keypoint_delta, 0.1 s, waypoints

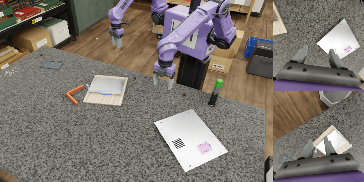R -122 688 1287, -1 100 0, 73 1 -69, 38. L 143 660 826, 1 100 1, 88 0 -48, 70. Base. Camera 919, 1 65 76, 100 -1 0

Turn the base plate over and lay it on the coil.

R500500501499500499500500500 L539526460514498539492501459 B500500500
